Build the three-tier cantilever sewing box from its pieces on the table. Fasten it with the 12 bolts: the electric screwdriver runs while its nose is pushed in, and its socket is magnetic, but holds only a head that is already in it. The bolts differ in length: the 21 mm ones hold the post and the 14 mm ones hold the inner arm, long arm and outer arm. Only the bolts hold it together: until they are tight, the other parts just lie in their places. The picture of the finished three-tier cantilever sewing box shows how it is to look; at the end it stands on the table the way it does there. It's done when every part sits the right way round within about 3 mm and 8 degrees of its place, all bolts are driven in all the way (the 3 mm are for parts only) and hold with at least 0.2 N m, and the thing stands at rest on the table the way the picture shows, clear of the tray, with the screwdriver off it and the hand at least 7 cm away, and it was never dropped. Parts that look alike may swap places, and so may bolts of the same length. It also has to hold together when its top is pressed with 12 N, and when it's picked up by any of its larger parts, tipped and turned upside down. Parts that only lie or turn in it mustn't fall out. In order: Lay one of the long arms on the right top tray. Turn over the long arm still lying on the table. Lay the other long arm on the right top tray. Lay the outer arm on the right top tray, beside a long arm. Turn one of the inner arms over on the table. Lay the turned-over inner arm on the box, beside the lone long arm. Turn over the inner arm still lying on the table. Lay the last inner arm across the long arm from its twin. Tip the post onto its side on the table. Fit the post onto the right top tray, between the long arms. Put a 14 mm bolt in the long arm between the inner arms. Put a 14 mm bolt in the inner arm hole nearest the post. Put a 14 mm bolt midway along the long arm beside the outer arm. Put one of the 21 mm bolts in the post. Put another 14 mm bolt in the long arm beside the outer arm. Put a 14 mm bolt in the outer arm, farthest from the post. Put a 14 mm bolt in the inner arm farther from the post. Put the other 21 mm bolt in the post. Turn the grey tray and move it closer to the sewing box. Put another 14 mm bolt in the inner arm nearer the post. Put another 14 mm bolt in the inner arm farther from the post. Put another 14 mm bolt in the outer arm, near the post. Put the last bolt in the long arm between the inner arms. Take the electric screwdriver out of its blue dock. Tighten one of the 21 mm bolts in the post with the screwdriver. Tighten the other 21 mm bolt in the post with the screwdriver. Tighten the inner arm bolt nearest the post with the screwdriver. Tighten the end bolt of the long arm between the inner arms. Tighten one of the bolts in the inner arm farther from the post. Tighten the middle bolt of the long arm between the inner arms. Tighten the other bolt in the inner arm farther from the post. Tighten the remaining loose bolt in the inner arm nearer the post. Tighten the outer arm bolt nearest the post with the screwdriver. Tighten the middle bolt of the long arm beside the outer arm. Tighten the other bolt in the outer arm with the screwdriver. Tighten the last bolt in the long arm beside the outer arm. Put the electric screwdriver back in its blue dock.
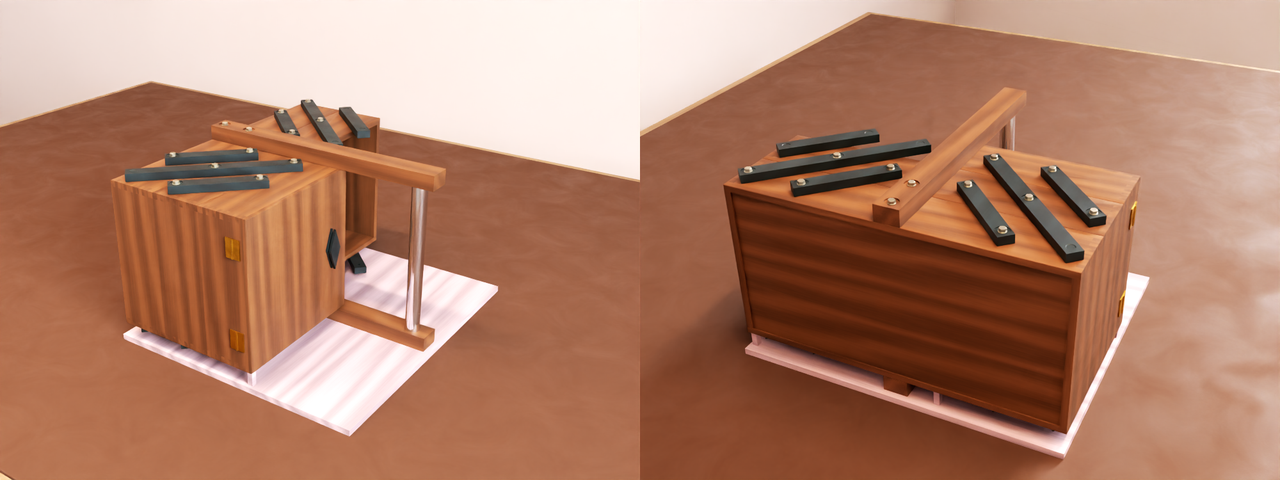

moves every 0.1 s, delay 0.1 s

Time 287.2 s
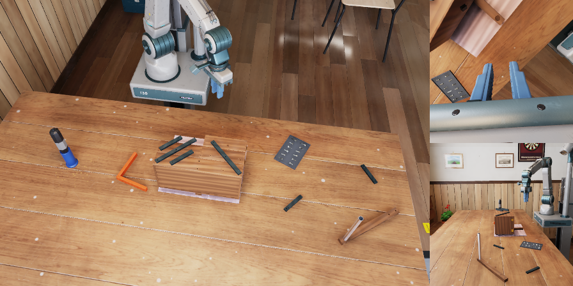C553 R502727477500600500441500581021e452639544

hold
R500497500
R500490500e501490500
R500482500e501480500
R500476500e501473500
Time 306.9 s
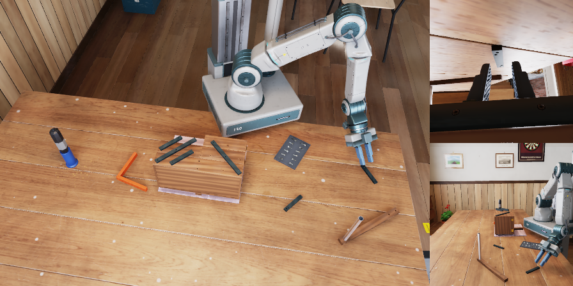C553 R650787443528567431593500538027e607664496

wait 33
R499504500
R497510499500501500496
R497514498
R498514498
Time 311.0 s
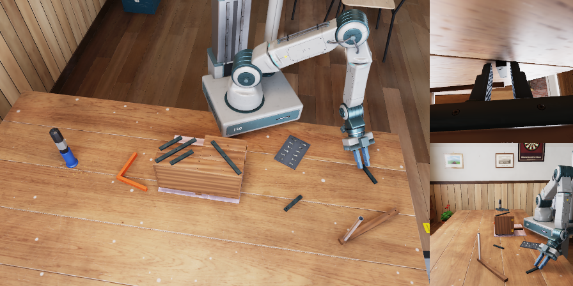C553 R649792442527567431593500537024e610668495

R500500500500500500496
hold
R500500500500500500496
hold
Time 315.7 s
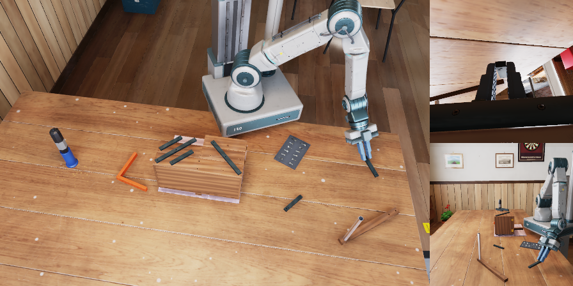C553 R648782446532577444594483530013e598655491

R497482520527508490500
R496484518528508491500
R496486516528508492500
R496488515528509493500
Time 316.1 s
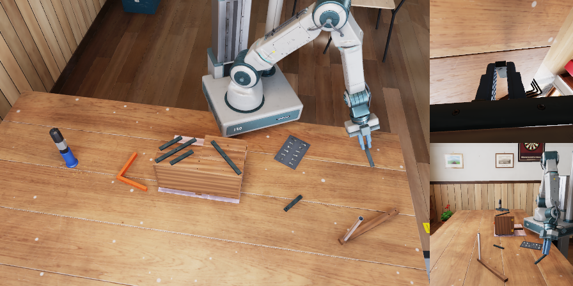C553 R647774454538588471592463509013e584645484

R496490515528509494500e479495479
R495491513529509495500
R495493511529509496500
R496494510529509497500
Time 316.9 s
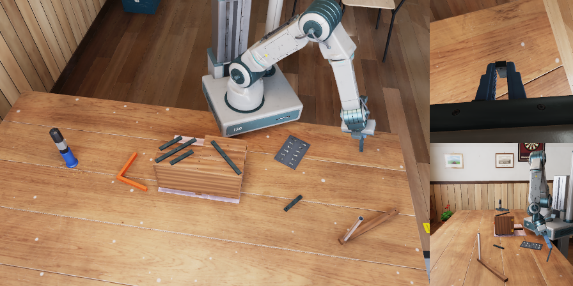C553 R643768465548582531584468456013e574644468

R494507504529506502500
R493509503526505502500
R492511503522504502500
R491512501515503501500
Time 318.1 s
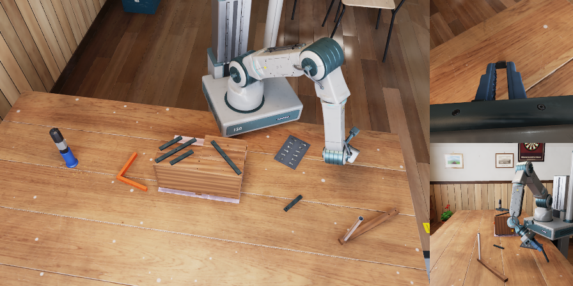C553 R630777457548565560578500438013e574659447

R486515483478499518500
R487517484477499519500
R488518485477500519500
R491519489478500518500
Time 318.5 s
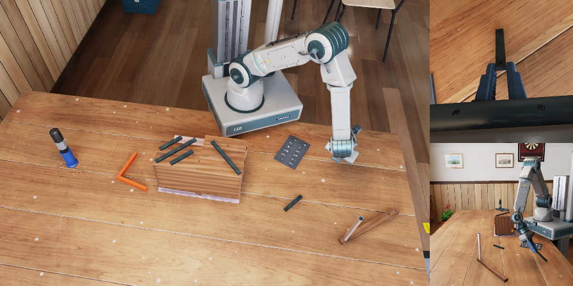C553 R624783450530587538579500438013e580654459

R493518492480500516500
R495516495482500514500
R497514496485500512500
R498512498489500509500
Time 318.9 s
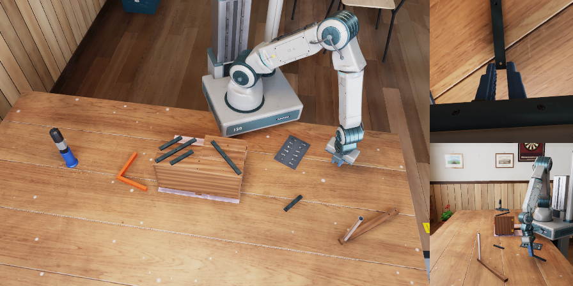C553 R621790446510599512578500438013e591654473

R499510499492500506500
R499506500495500504500
hold
hold
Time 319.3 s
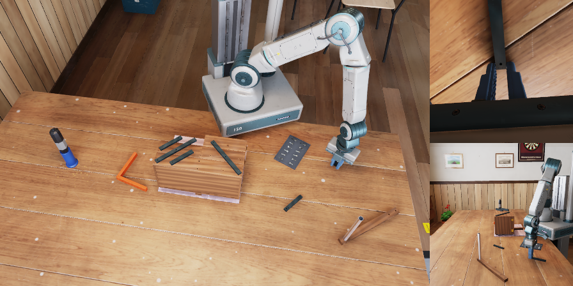C553 R620794445500600500578500438013e598658483

hold
hold
R500502500500500500514
R500502500500500500512
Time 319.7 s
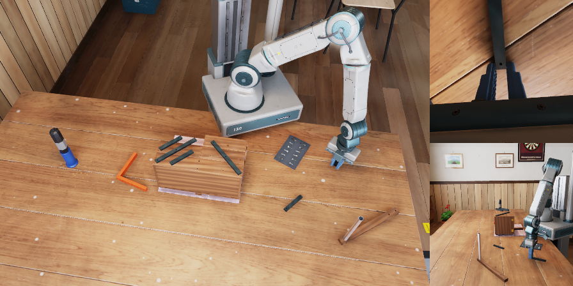C553 R620794445500600499578500438014e599658483

hold
hold
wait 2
R500499501
R505498507
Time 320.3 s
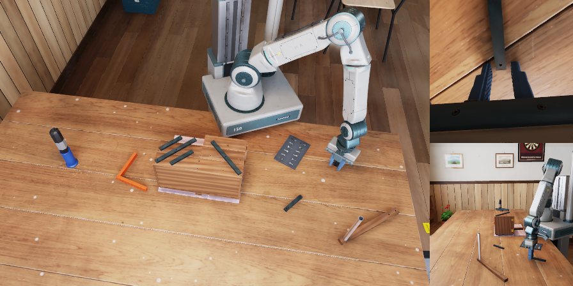C553 R620794445500600499578500438025e599658483

R510496513
R515497518
R515499518
R513502515
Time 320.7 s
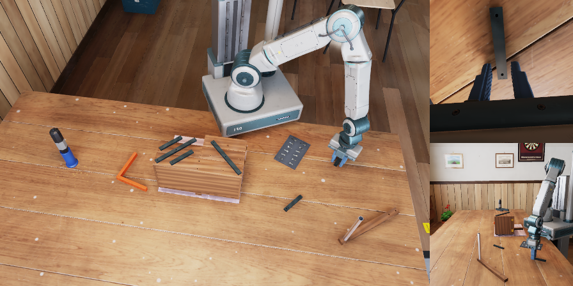C553 R624793449500600499578500438025e600658488

R509503511
R505502506
hold
hold
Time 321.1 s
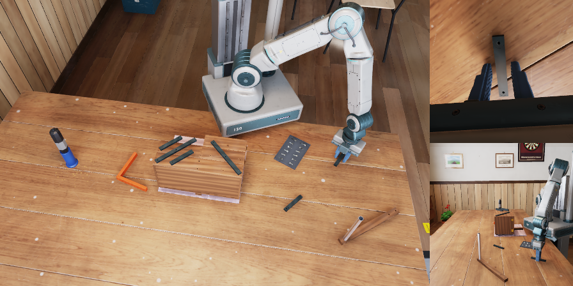C553 R628794454500600499578500438025e602659492

R499500499501500500475
hold
R500500500
hold
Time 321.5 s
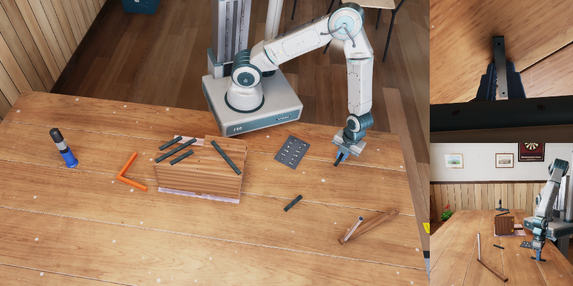C553 R627794454500600500578500438012e602659491

hold
hold
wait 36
R499491499
R498480498500501500500e489486505
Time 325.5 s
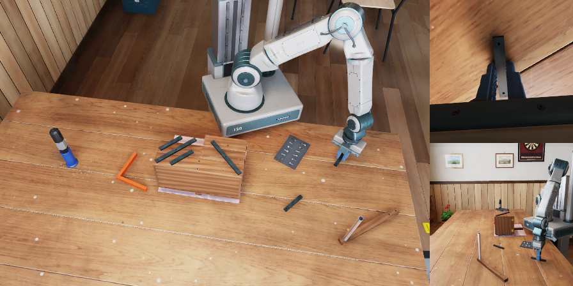C553 R628794454500600500578500438012e602659491

R493467491500506500500
R486459482500512500500
R479458473500517500500
R473461468500519500500
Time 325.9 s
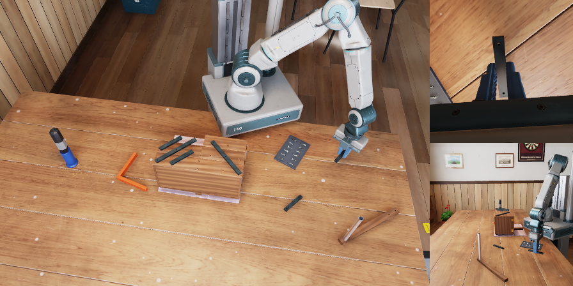C553 R624780449500600500571500430012e596652494

R468466465500520501500
R465468465500521501500
R461471467500521501500e480487491
R459473467500521500500
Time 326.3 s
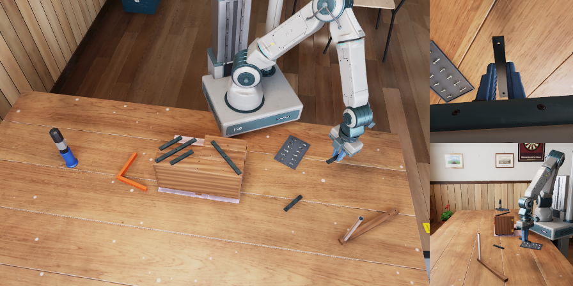C553 R611766436500600500548500412012e587645492

R456475468500521500500
R455476471500521501500
R453477474500521501500
R451478476500521501500
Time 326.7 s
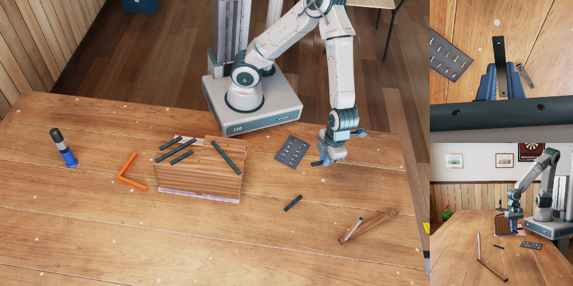C553 R594756423499600500520500402012e580640489

R450480478500521500500e491496496
R449481480500521500500
R448482483500521501500
R446483485500521501500
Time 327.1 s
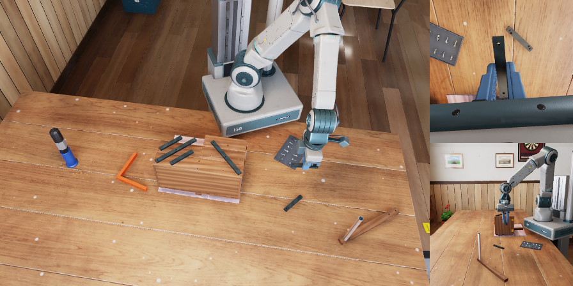C553 R574748414500600500491500400012e575638486

R444484489500521501500
R444485492500521501500e498501492
R442487495499521501500
R443489498499520500500
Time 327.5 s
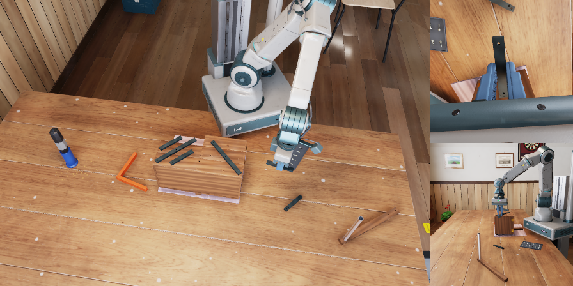C553 R551741410499600500462500408012e571637483

R441490502500521500500
R442491505500521500500
R444494508500521501500
R445497512500520501500
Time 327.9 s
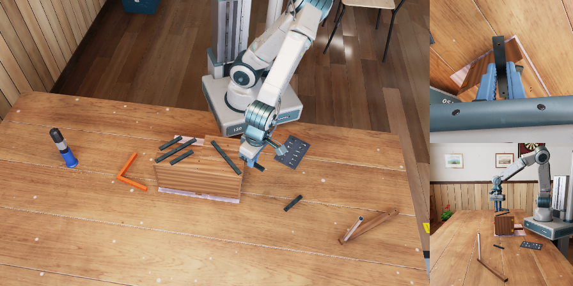C553 R528738410499600500437500422012e567637478

R448503514500519501500
R454508515500516500500
R464513514500510500500
R474517511500505501500e487501486
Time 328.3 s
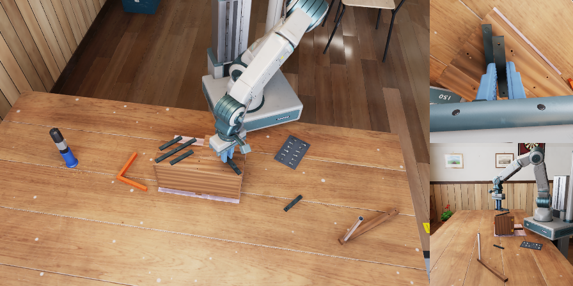C553 R508739416499600500420500440012e563637472

R485517507
R493515504
R497510502
R499505501500500500500
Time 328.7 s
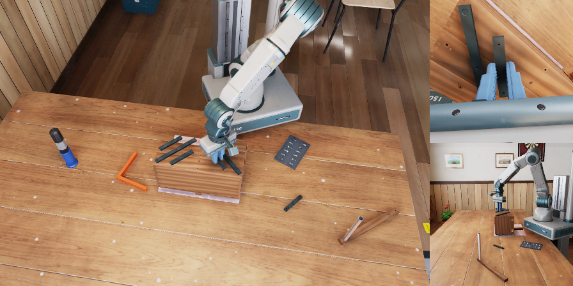C553 R503746418498600500418499442012e559638467

hold
hold
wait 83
R500502500
R499506499500500499500
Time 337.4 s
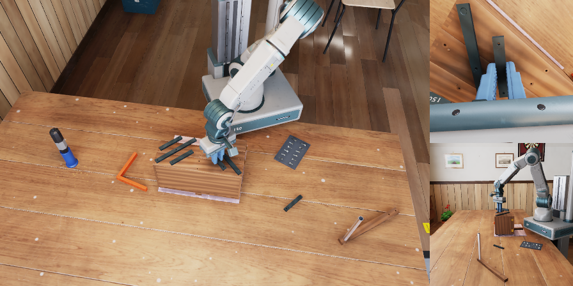C553 R503746419498600500418499442012e559638466

R499509499500500498500
R499508500
R500505500
R501504500
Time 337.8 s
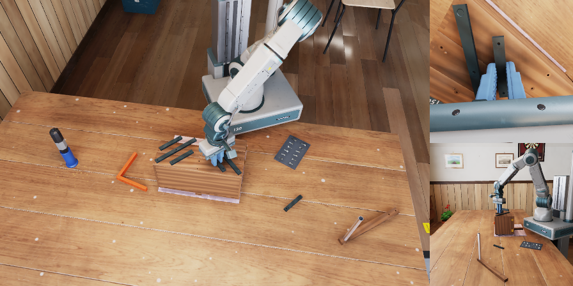C553 R502749418500600500418501442012e557639463

R500504500
hold
hold
hold
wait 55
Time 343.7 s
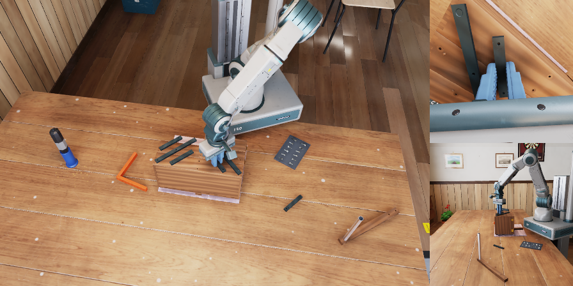C553 R502750418500600500418500442012e558640463

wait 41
R500501500
R500500500
R500499500500500500514
R500499500500500500509
hold
hold
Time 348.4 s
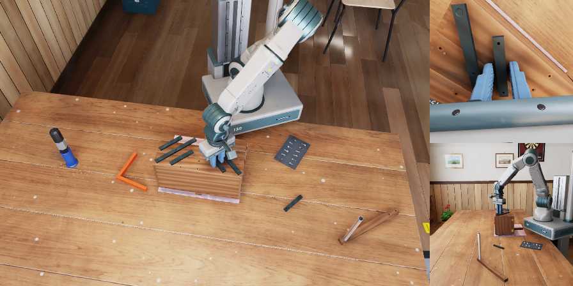C553 R502750418500600500418500442021e558640463

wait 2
R500494500
R500483499
R500474493498501500500
R501471483494501501500
R502478468489501501500
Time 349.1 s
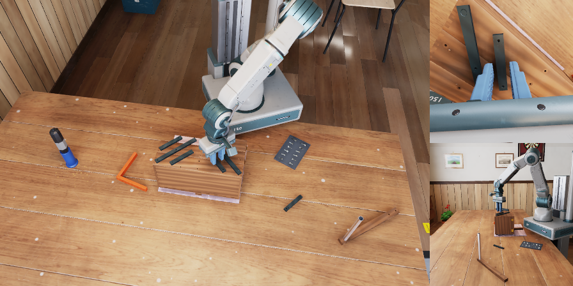C553 R502744417500600499418500443021e558638466

R503491451483501502500e494498502
R501500440479502503500
R500501436478504504500
R498498437477506504500
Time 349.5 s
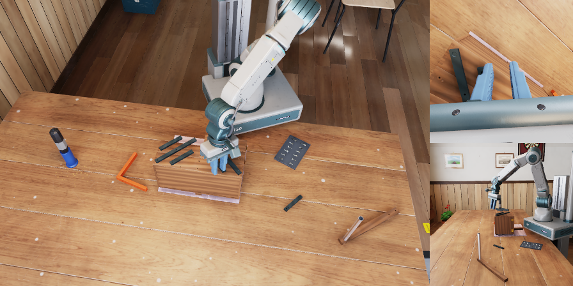C553 R504739396497597475417484447021e556638466

R496497437476508505500
R491496439476512506500
R486496441476516506500
R482499449479521506500
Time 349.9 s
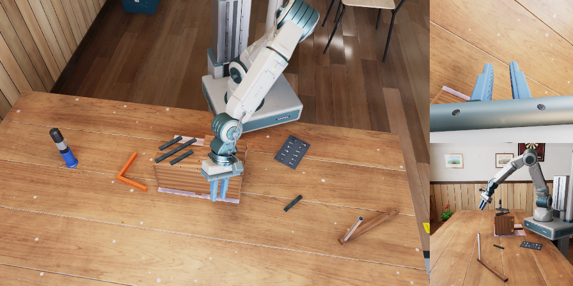C553 R502738374488586450414466463021e556640462

R477503461482525505500
R479507475488524504500
R483511490494520502500e489506486
R488511497497516501500e471496494
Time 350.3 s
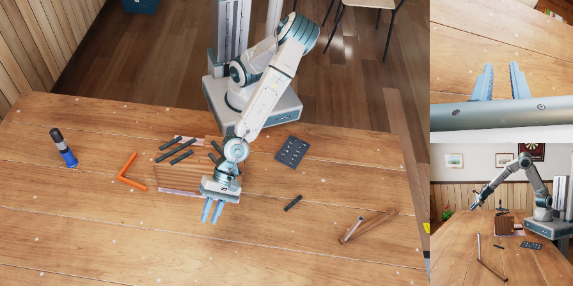C553 R495739357465571439411455500021e556645453

R490509499497514500500
R491511502499514499500
R494521508502519498500
R494532517505525495500
